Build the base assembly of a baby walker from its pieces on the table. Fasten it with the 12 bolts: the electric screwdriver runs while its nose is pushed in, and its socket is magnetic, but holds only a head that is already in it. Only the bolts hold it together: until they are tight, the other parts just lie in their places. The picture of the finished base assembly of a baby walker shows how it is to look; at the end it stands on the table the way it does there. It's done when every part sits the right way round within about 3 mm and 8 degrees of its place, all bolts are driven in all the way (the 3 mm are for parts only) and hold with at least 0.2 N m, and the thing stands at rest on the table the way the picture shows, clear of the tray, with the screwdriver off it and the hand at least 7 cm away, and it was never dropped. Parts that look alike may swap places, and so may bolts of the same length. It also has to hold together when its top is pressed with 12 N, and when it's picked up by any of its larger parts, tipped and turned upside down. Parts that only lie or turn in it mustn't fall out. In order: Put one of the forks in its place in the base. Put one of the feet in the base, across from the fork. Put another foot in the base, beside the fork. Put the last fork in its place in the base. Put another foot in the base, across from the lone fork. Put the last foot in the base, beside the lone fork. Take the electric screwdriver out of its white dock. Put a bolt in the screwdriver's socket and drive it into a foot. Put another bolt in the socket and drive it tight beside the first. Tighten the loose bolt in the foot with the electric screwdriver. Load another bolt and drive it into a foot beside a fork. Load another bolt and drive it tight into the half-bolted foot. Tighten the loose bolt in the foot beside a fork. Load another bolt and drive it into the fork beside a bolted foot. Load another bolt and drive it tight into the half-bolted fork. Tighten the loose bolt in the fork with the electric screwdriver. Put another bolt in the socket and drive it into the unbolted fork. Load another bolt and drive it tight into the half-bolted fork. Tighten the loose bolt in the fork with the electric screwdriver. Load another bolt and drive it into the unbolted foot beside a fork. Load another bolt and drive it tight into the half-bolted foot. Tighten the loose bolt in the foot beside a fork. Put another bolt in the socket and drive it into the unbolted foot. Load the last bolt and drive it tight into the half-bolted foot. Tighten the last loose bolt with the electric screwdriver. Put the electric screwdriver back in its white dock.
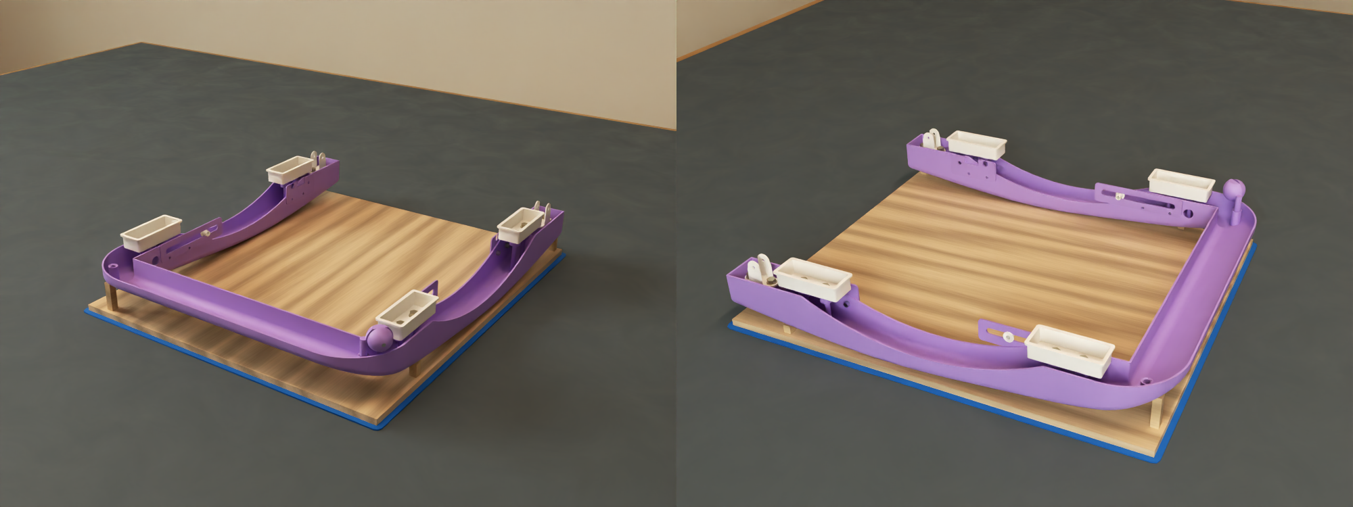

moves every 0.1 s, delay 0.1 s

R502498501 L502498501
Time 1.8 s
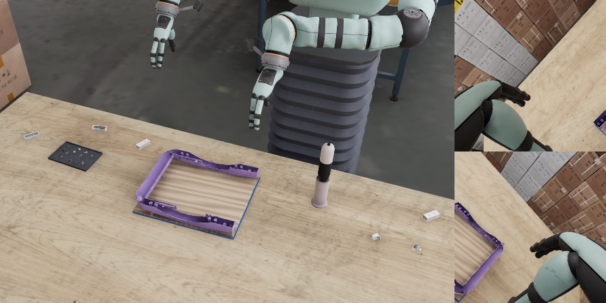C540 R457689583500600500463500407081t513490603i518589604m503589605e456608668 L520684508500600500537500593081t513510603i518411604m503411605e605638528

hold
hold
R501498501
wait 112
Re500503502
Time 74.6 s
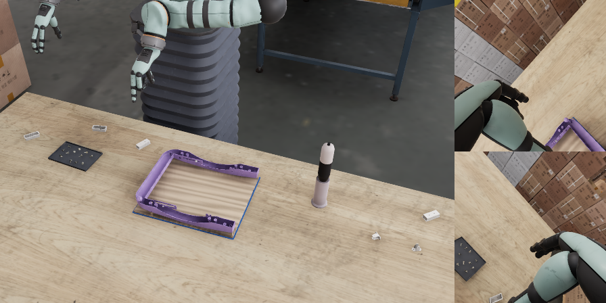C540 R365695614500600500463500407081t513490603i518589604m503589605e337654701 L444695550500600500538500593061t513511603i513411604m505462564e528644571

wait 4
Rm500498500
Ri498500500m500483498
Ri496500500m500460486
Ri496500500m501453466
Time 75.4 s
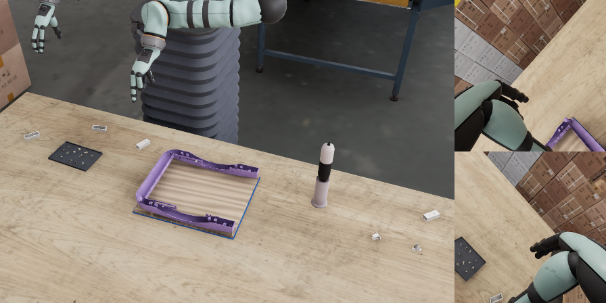C540 R365695614500600500463500407081t513490603i517589604m503584605e337654701 L444695550500600500538500593061t513511603i513411604m505464563e528644571

Ri497500500m502467462
Rm501487472
Rm501497488
Rm500499496
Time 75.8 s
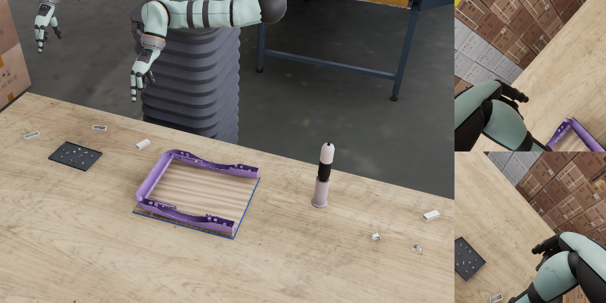C540 R365695614500600500463500407061t513489603i513589604m505537567e337654701 L444695550500600500538500593061t513511603i513411604m505464563e528644571

hold
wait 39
L502499502
L503501506499501501500
L506504511497503502500
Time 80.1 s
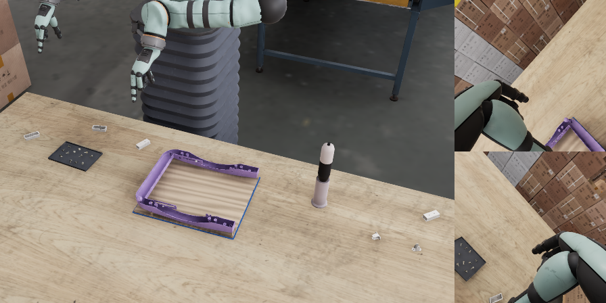C540 R365695614500600500463500407061t513489603i513589604m505536563e337654701 L444695550500600500537500593061t513511603i513411604m505464563e528644571

L510507518496505503500
L514510525494507504500
L517513530493509505500
L517513531493509505500
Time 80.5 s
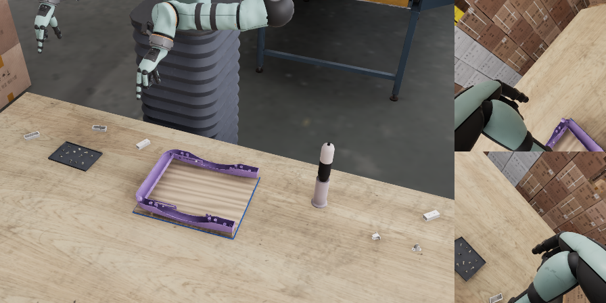C540 R365695614500600500463500407061t513489603i513589604m505536563e337654701 L447698557495600493544508589061t513511603i513411604m505464563e535648574

L514511528493508504500
L510509522495506503500
L506506515497504503500
L504503509e505501503
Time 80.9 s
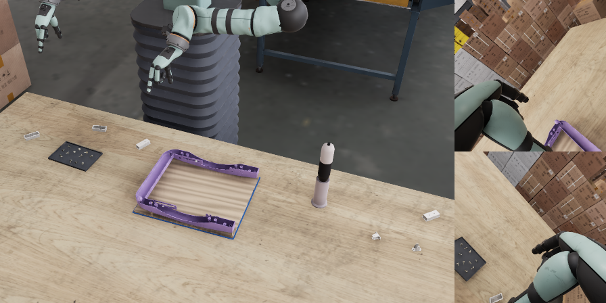C540 R365695614500600500463500407061t513489603i513589604m505536563e337654701 L453704569488598484553520582061t513511603i513411604m505464563e544654579

L502500504500501500500
L501499501500501500500
L501499501
hold
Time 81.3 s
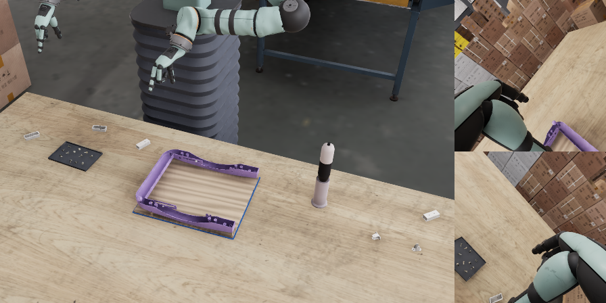C540 R365695614500600500463500407061t513489603i513589604m505536563e337654701 L454705571486598483555522581061t513511603i513411604m505464563e545654580

hold
hold
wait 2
B500503500
B500509500
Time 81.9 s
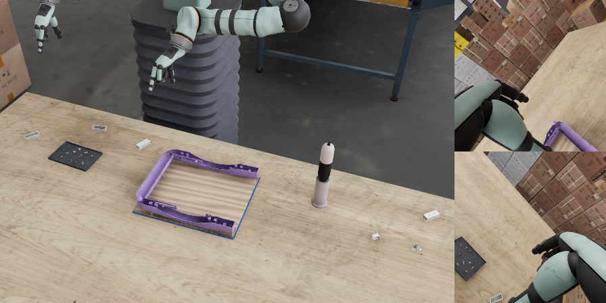C540 R365695614500600500463500407061t513489603i513589604m505536563e337654701 L454705571486598483555522581061t513511603i513411604m505464563e545654580

B500516500
B500524500
B500531500
B501538499
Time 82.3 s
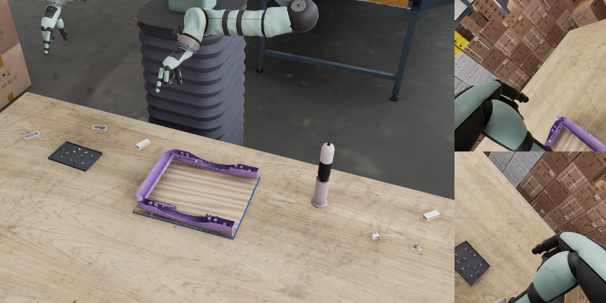C540 R372696611501600500463500407061t513489603i513589604m505536563e343654698 L461704568486598483555522581061t513511603i513411604m505464563e552654577

B501544499
B500550500
B500555500
B501560500
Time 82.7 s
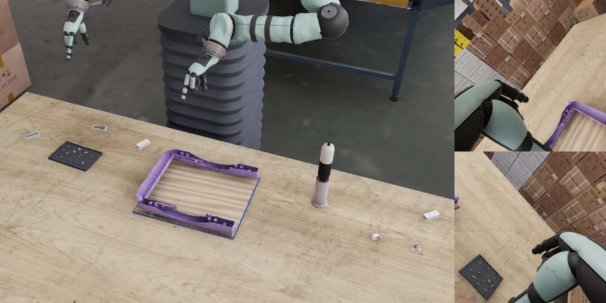C540 R392695603500600500462500407061t513489603i513589604m505536563e361654691 L480705560486598483555522581061t513511603i513411604m505464563e569654570

B501563500
B500566499
B500568499
B501570500
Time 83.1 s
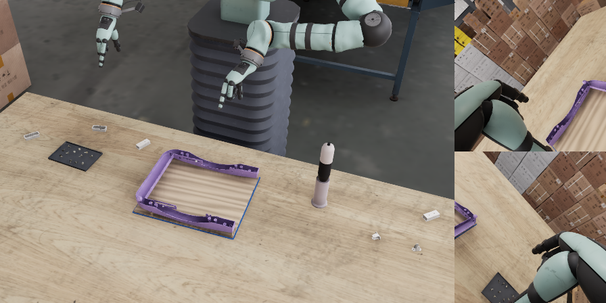C540 R418695593500600500462500407061t513489603i513589604m505536563e386654681 L506705549486598483555522580061t513511603i513411604m505464563e595654559

B501571500
B501570499
B501569499
B501567500
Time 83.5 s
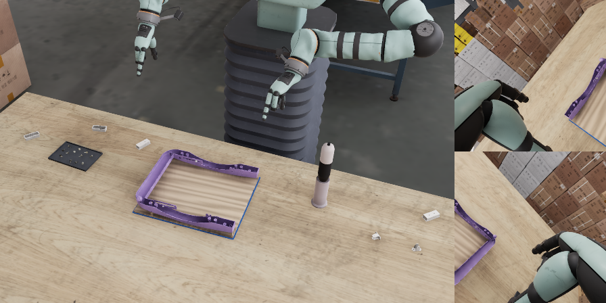C540 R447695581500600500462500407061t513489603i513589604m505536563e415654669 L535705537486598483555522580061t513511603i513411604m505464563e623654547

B500564500
B500560500
B501556500
B501552499
